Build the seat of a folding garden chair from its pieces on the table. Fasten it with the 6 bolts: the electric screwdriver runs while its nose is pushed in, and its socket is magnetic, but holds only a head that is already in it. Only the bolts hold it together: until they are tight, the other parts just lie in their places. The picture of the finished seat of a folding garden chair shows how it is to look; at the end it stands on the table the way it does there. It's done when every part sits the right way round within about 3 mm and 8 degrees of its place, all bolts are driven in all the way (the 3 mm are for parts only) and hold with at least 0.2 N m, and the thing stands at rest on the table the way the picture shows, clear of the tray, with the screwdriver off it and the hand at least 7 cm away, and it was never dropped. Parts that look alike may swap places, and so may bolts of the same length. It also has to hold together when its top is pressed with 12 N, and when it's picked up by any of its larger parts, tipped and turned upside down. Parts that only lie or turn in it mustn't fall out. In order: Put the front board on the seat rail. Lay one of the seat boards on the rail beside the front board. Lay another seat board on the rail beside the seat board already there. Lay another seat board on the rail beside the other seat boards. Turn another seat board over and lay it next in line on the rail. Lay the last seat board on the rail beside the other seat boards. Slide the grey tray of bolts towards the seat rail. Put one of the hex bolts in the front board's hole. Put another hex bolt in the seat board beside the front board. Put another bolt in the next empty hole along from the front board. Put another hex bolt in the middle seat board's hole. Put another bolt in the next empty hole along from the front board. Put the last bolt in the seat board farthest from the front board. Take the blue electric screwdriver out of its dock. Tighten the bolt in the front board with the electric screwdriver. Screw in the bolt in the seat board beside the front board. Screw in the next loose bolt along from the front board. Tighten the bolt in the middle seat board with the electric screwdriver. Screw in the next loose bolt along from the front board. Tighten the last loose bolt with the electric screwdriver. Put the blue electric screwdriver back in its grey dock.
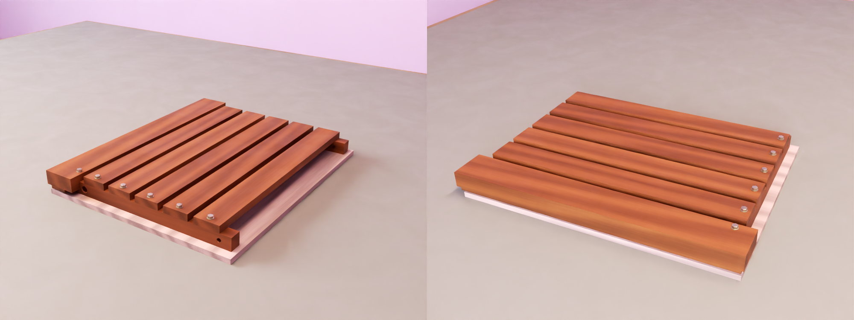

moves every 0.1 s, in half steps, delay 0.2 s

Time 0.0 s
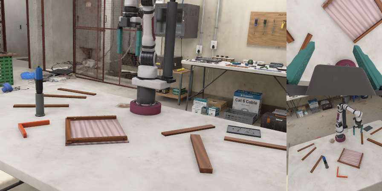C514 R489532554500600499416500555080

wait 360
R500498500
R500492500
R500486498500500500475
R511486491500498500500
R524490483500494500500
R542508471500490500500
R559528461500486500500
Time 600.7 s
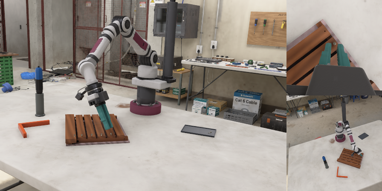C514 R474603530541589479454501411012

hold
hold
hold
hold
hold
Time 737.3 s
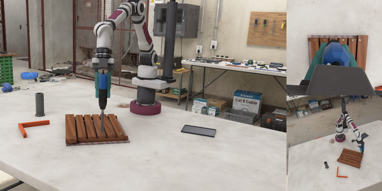C514 R468571525505596474402501482031

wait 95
R506496501500504500500
R514492504500508500500
R527492507500508500500
R539496509500506500500
R537502509500504500500
R525508507
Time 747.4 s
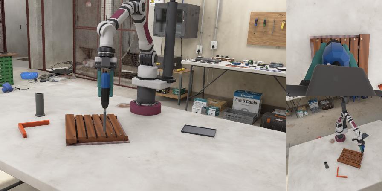C514 R471570526504596474401500487031

R516510504
R506510503
R500510502
R498510500
R498512498
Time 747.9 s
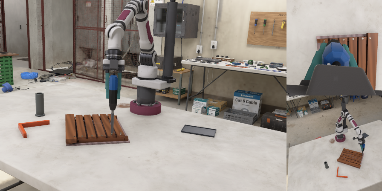C514 R478572527503596473401500488031

R500512500
hold
R500508500
hold
hold
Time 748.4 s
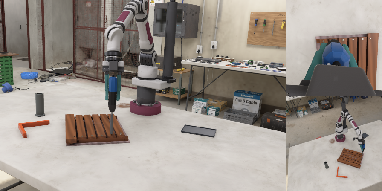C514 R477573527503596473401500488031

hold
hold
R498506500
hold
hold
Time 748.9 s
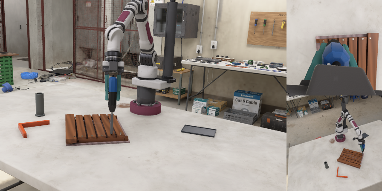C514 R477574527503596474401500488031

R500508500
hold
hold
hold
R500508500
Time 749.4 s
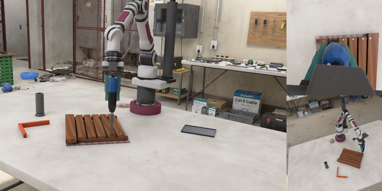C514 R477574527504596474401501488031

hold
R500508500
hold
hold
hold
